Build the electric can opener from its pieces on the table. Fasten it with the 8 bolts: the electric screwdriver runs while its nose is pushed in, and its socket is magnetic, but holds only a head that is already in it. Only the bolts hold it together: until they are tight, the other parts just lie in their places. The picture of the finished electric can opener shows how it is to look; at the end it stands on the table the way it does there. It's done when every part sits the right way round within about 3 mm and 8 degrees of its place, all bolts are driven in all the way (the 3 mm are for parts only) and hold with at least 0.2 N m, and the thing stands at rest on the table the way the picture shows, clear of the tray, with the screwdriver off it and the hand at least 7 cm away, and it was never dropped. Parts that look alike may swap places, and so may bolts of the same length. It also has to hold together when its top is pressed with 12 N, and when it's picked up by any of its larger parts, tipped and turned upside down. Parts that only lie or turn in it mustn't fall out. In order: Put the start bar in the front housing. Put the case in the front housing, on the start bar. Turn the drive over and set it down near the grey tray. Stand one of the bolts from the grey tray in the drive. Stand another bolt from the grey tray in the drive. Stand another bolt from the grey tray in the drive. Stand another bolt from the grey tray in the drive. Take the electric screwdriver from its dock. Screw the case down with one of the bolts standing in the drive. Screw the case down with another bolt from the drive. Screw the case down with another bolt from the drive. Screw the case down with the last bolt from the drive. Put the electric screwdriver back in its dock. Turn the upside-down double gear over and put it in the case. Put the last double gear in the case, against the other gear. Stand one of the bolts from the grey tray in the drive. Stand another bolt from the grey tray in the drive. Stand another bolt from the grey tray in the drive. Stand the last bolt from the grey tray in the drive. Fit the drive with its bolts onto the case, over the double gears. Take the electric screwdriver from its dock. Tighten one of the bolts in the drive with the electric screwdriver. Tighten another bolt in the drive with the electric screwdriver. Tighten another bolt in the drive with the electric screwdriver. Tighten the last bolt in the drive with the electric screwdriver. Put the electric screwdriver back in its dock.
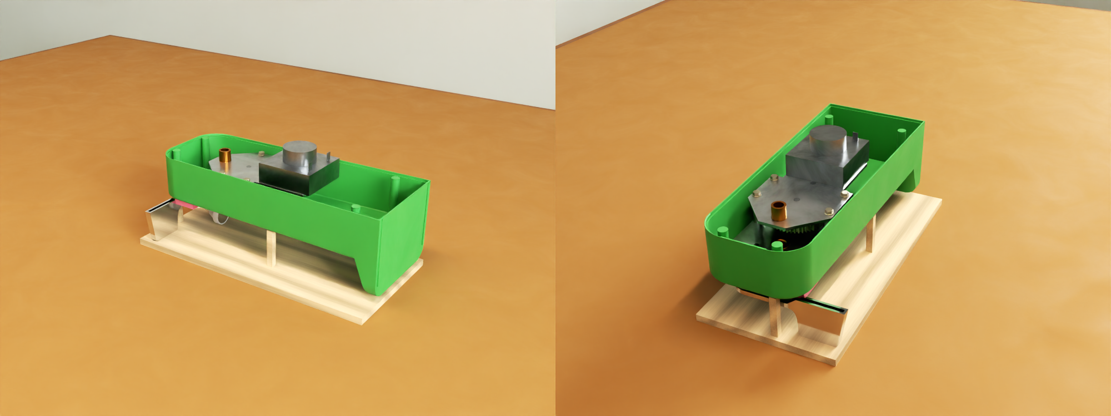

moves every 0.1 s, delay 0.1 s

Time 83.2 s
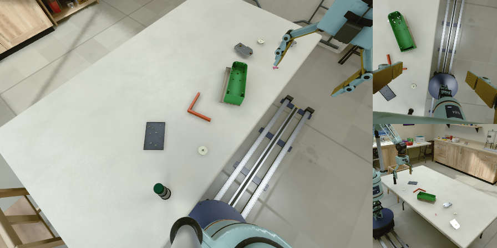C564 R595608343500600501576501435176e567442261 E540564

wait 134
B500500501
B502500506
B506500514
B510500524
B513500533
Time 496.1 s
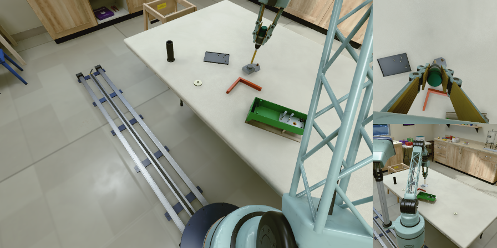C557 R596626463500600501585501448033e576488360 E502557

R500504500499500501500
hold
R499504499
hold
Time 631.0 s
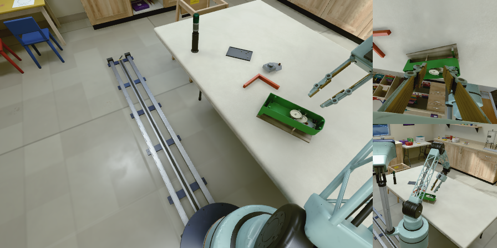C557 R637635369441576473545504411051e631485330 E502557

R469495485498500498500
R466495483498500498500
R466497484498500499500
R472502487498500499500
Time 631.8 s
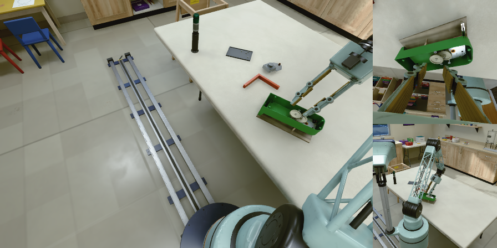C557 R617638360443577471545499411051e621478329 E502557

R500508499
hold
hold
hold
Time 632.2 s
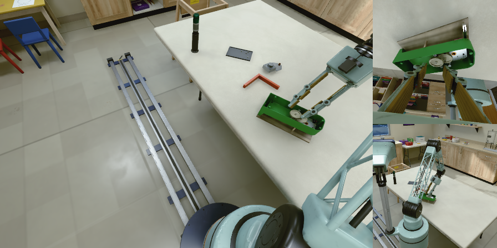C557 R617640359443577471545499411051e622479330 E502557

hold
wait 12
R500501500
R500504500
R500507500
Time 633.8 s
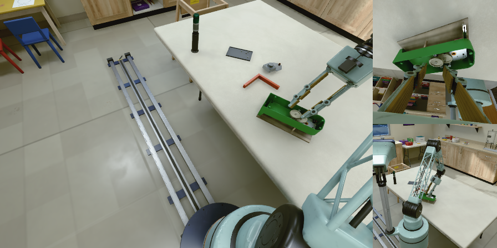C557 R617640359443577471545499411051e622479330 E502557

R500507500
R500505500
hold
hold
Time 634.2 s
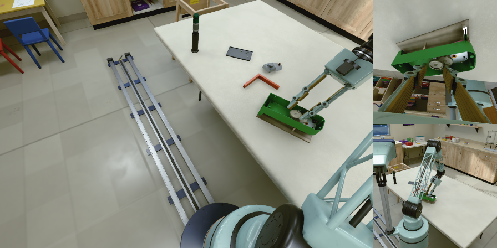C557 R617642359443577471545499411051e623481331 E502557

R500500499500500500488
hold
hold
hold
hold
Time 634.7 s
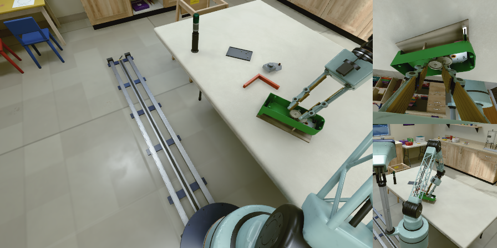C557 R617643359443577471545499411045e623481331 E502557

hold
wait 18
R500499500
R501498500
R501498500502500501500
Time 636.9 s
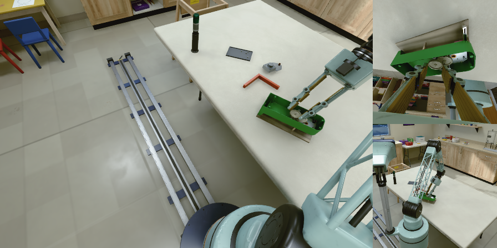C557 R617642359443577471545499411045e623480331 E502557

R501498500502502502500
R501498500502506501500
R501499500501510500500
R501499500500512500500
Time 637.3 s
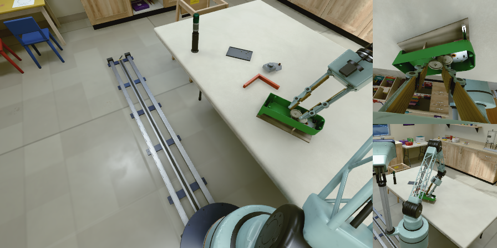C557 R618642359440577477538502408045e625479328 E502557

R501499501500513500500
R501499501500513500500
R501499501500511499500
R501500500500507499500
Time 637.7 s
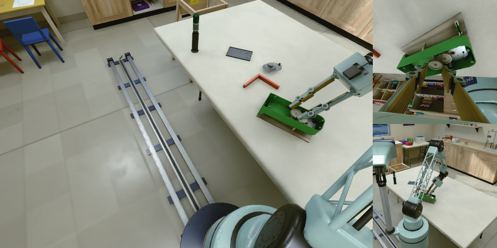C557 R618641359436576488521502402045e628477323 E502557

hold
hold
hold
hold
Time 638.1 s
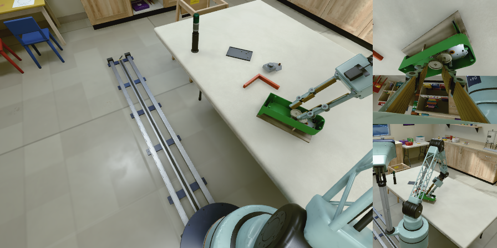C557 R618641359436576489519502402045e628477322 E502557

hold
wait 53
R500499501501499500500
R500500500501499501500
R500500500501500501500
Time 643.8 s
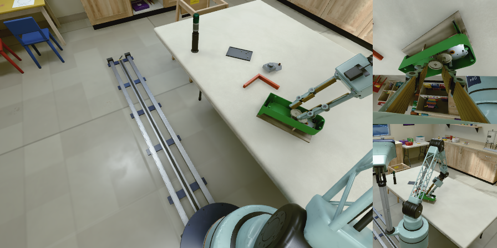C557 R618641359436576489520503402045e628477322 E502557

R500501500501500501500
R500501501
R500502501
R500502501
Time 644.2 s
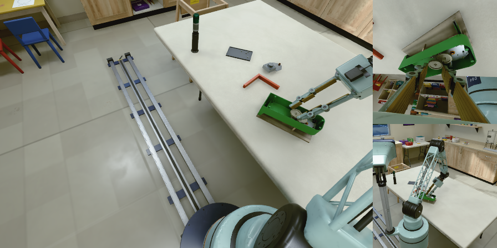C557 R618642359436576489520503402045e629477323 E502557

R500502500
R500502500
hold
hold
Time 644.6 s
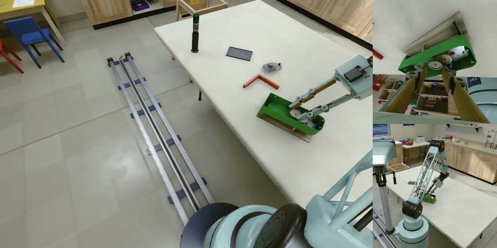C557 R618642359436576490520503402045e629478323 E502557

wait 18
R500501500500498500500
R500501500500493500500
R500502500499489500500
R500501500499488499500
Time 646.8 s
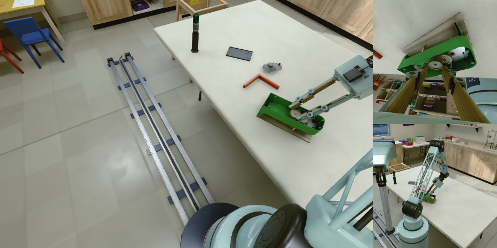C557 R618643359436576486526504403045e628479325 E502557

R500502500499488499500
R500501500500488499500
R500501500499490499500
hold
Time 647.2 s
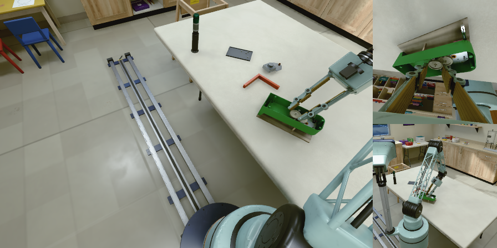C557 R618643359441576475542502409045e625481330 E502557

hold
hold
hold
hold
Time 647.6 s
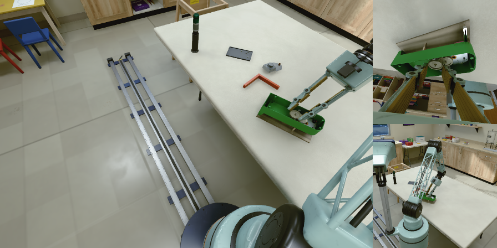C557 R618643359441576473544502410045e625481331 E502557

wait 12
R500500500500500500514
R500500500500500500506
hold
hold
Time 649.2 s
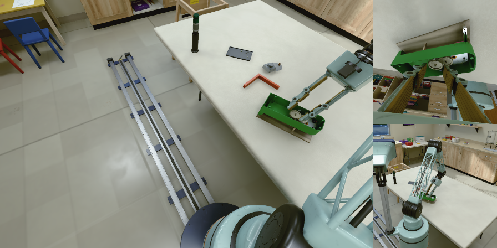C557 R618643359441576473544502410055e625481331 E502557

hold
hold
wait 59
R500495500501500499500
R500489500502500499500
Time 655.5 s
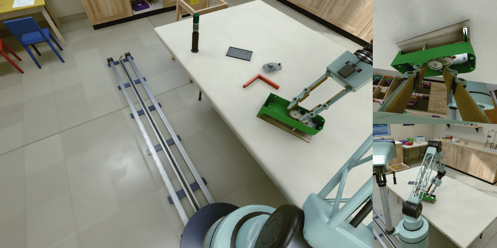C557 R618643359441576473544502410051e625481331 E502557

R499483501503500498500
R499483504503499498461
R496486513505496494500
R495490525508493490500
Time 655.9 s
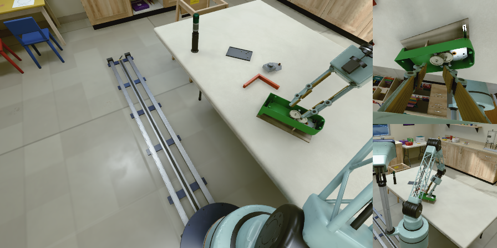C557 R617637360444579476545504411042e619474326 E503557

R491493537511490486500
R491497546514487484500
R489499551516486483500
R490501552518487483500
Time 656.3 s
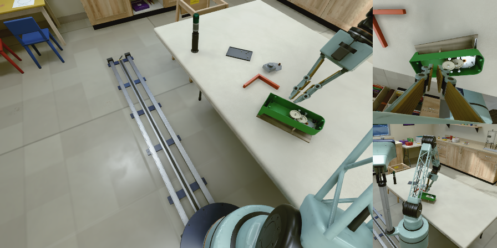C557 R614634376464591482559508420012e602467326 E502557

R490502552518487484500
R490502551519487485500
R489502553519487486500
R488501552519488486500
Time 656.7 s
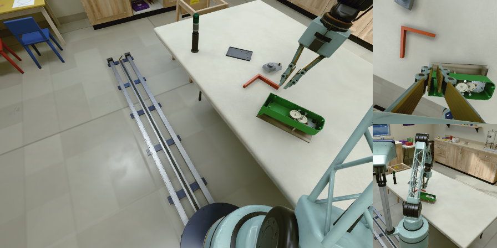C557 R610635397486599499575510435012e589463326 E502557

R487503553519488486500
R487503552519488487500
R487504553519489489500
R487505554519490490500
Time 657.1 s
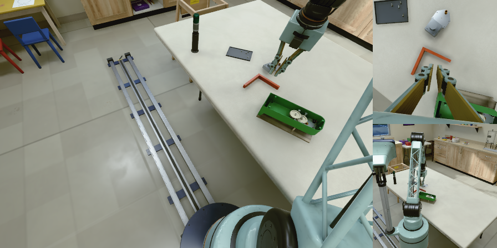C557 R605636419502598521587509452012e580463330 E502557

R487506553519491491500
R487507551519493492500
R488507551519494493500
R486508552518494493500
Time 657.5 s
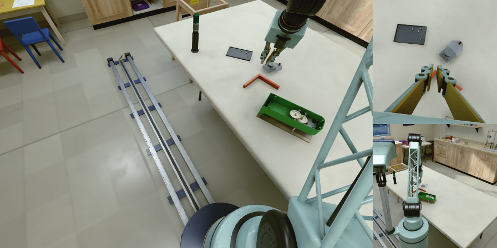C557 R600638438509591541593508463012e576466335 E502557

R485508552517495493500
R485510552517495494500
R488511551517494494500
R488512550517493494500
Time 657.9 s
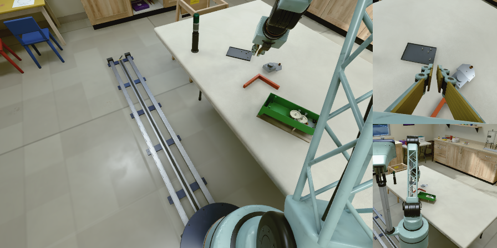C557 R594641462513577562596506473012e572477349 E502557

R488514550516492493500
R490516550515493494500
R491517545513494495500
R492517536511495497500
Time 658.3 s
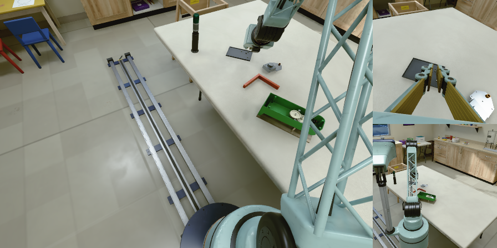C557 R590647482512563576599502483012e571491363 E502557

R495518525508496498500
R497519515
R499517506502499500500
R500514501
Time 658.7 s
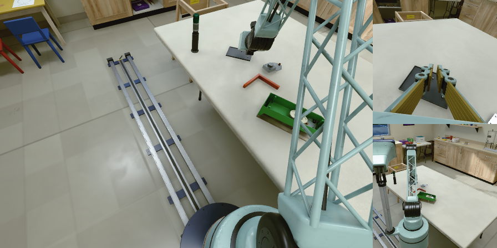C557 R587653492510557582599500487012e571500371 E502557

R501509499500500500500
hold
hold
hold
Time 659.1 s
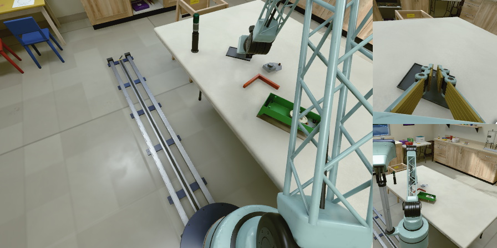C557 R587656491510557582599500487012e571502372 E502557

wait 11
R500504500
R500507501
R500508501
R500504500
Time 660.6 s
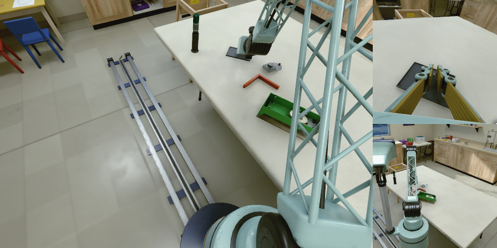C557 R587658492510557581599500487012e571503373 E502557

R500502499
hold
R500500500500500500495
hold
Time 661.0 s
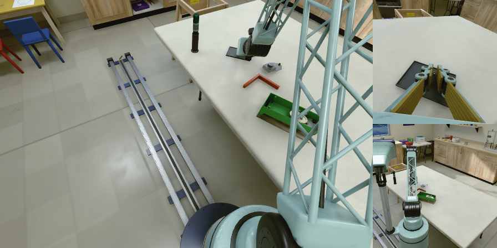C557 R587659492510557582599500487012e571504374 E502557

hold
hold
hold
R500500500500500500497
hold
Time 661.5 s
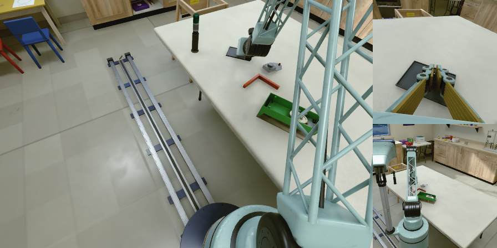C557 R587659492510557582599500487006e571504374 E502557

hold
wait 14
R500497500
R500491500501500500500
R502483499500499500500
